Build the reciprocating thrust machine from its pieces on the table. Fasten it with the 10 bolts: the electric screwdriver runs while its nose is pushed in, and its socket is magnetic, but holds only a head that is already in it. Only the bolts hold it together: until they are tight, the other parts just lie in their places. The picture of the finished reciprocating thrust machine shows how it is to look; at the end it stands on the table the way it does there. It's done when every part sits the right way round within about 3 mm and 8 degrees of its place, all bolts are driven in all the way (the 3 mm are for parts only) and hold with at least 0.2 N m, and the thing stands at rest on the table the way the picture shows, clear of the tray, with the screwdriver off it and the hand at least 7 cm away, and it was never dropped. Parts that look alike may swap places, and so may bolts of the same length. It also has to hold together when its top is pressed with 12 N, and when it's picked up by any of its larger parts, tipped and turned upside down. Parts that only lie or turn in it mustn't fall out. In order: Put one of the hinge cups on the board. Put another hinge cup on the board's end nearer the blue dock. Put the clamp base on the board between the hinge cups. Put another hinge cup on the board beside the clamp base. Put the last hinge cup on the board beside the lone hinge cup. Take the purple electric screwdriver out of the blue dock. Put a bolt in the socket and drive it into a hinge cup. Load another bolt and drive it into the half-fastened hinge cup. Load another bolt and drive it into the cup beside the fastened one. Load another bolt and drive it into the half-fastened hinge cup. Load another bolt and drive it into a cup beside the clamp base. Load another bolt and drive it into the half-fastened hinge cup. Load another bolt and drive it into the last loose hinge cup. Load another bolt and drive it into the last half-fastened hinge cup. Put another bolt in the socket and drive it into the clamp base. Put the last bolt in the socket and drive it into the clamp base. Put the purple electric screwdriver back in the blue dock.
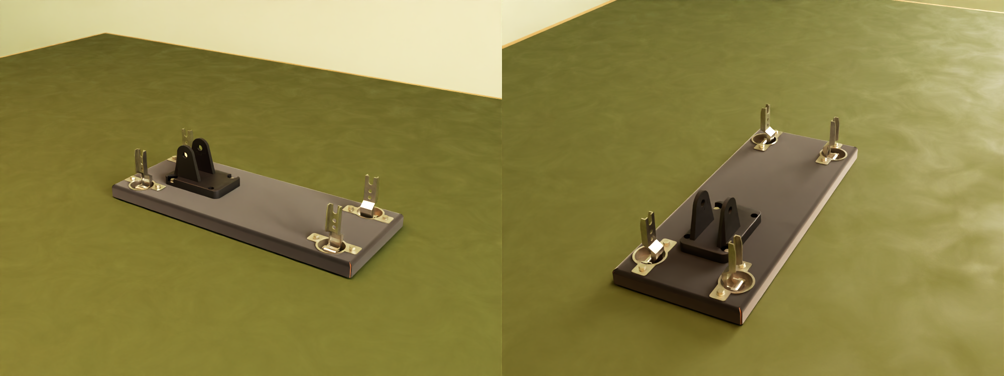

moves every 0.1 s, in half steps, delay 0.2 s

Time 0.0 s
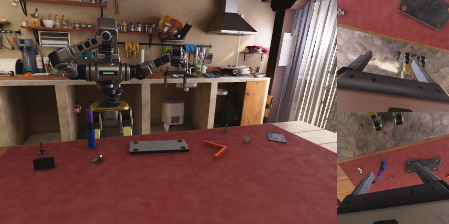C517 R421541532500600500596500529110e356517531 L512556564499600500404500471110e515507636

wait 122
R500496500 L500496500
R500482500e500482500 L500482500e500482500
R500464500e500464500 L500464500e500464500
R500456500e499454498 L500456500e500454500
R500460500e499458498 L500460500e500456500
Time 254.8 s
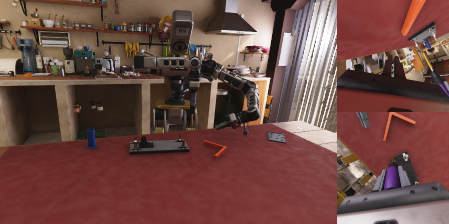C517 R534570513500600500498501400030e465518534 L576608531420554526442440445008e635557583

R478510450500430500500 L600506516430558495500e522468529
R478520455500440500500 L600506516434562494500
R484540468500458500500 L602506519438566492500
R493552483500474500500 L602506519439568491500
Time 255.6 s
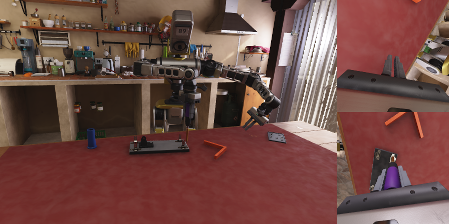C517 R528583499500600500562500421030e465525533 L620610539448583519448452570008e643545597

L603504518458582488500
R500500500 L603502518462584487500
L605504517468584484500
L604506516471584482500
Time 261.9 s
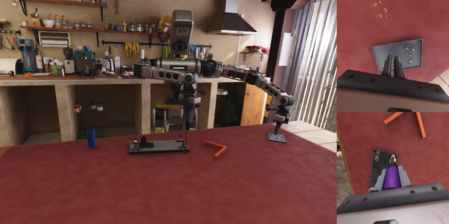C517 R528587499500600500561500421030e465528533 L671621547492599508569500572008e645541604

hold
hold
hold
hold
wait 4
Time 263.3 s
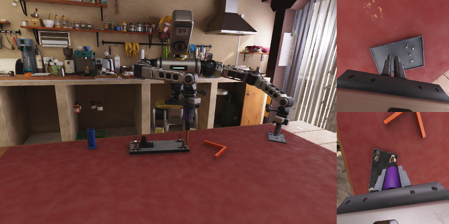C517 R528587499500600500561500421030e465528533 L671624548492599508576501564008e645542603

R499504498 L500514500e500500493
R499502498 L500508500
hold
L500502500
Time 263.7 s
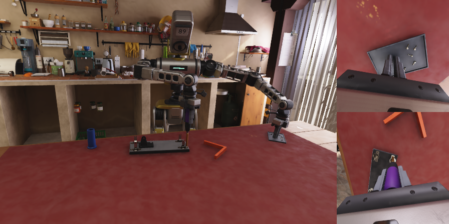C517 R528589499500600500561500421030e465529533 L671627548493599509579500561007e645544602

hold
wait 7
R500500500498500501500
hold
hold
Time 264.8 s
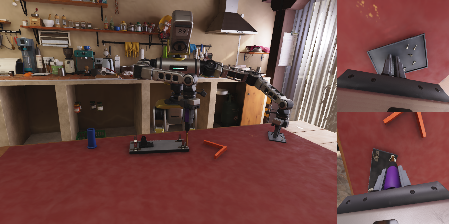C517 R528589499501600500561500421030e465530533 L671627548493599508579500562008e645543602

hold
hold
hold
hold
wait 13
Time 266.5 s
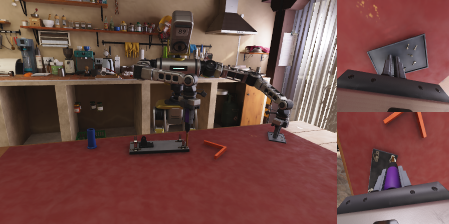C517 R528589499501600500561500421030e465530533 L671627548493599508579500562008e645543602

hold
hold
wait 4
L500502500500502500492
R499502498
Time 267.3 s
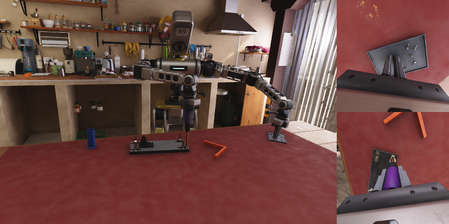C517 R528589499500600500561500421030e465530533 L671627548493599508579500562008e645543602

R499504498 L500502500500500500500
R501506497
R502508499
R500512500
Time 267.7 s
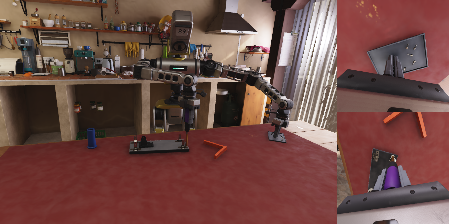C517 R528589499501600500561500421030e465530533 L671627548493599508579500561002e645543602

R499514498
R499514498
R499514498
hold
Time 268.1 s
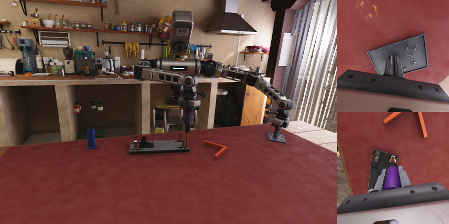C517 R528590499500600500561500421030e465530533 L671627548493599508579500561002e645543602

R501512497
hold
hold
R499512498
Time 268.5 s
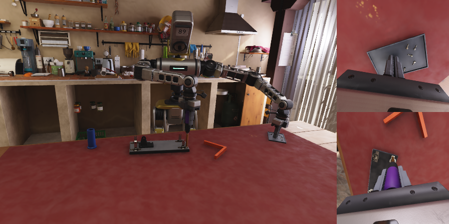C517 R528590499500600501561500421030e465530533 L671627548493599508579500561002e645543602

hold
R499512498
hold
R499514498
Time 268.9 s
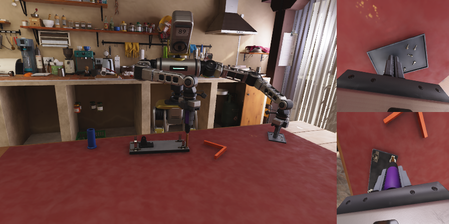C517 R528591499500600501561500421030e465531533 L671627548493599508579500561002e645543602

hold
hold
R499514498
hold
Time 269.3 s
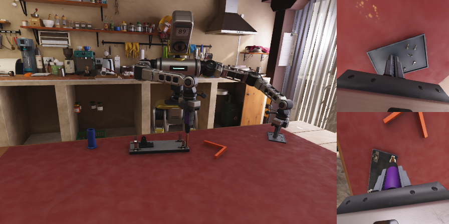C517 R528591499500600500562500421030e465531534 L671627548493599508579500561002e645543602

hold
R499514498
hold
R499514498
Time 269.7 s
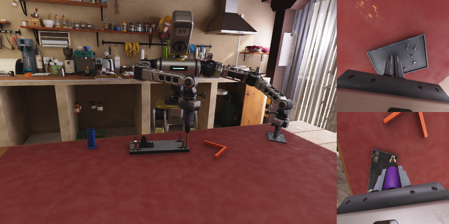C517 R528591499500600500562500421030e465531533 L671627548493599508579500561002e645543602

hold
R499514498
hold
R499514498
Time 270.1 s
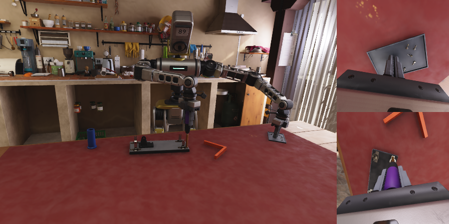C517 R528591499500600500561500421030e465531533 L671627548493599508579500561002e645543602

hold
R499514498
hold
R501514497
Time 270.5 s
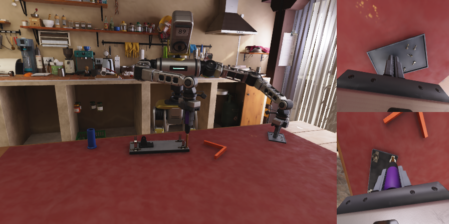C517 R528591499500600500562500421030e465531533 L671627548493599508579500561002e645543602

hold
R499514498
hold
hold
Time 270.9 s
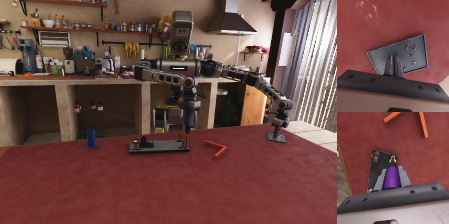C517 R528591499500600500562500422030e466531534 L671627548493599508579500561002e645543602

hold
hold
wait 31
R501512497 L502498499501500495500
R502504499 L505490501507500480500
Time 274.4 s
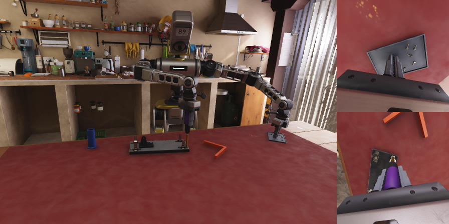C517 R528591499500600500561500421030e465531534 L671627548493599508579500561002e645543602

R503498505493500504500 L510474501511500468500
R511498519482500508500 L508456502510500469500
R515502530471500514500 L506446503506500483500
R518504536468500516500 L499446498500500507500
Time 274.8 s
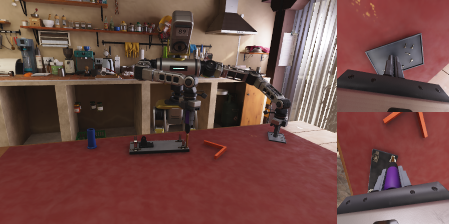C517 R529590499499600499561500421030e466530533 L672624548506599513578487561002e645541603

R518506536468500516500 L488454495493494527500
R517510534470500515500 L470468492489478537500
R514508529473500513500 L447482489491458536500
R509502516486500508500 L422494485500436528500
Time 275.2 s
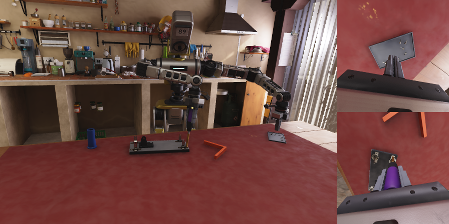C517 R532591506488596477562489422030e469526534 L672613548504599513577488562002e646537606

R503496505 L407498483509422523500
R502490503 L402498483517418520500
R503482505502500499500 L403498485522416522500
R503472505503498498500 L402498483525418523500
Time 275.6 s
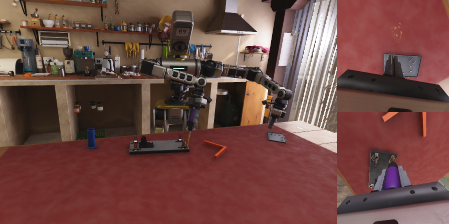C517 R534592510481592465563484424030e474525535 L653610544476597507537502593002e647536607

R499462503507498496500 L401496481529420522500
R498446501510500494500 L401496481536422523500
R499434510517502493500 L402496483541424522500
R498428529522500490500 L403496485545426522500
